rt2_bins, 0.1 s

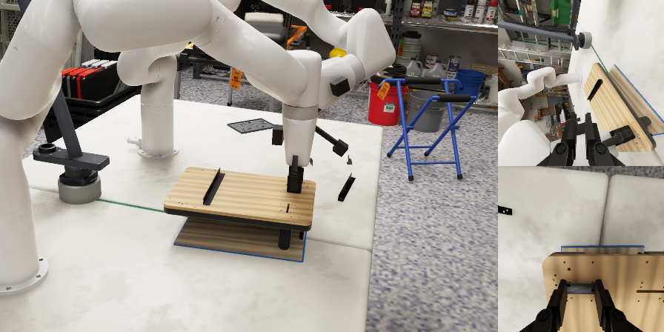R 524 40 121, 3 2 -100, 9 -100 -2, 38. L 487 171 260, -69 -61 -39, 30 24 -92, 11. Camera 670 -1010 610, -22 89 -40, 96 26 5

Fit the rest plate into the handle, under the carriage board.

0 128 128 128 128 128 128 102 128 128 128 128 128 128 223
